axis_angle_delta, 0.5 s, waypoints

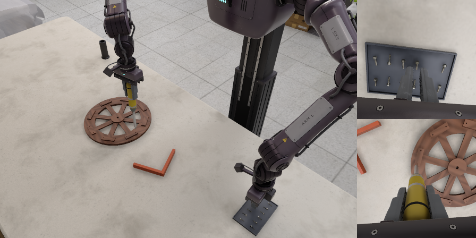R 452 -212 982, 5 5 -100, 17 -98 -4, 30. L 388 372 793, 0 0 -100, -100 -9 0, 10. Base. Camera 950 569 1739, -50 -51 -70, -71 70 -1

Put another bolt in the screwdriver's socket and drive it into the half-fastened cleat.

right position: 0.1 0.0 -0.5; rotation: -0.67 0.74 0.02 0.6; gripper: 0.0
left position: 0.0 -0.1 -0.6; rotation: 0.99 0.08 0.15 0.2; gripper: 1.0
base: 0.0 0.0 0.0
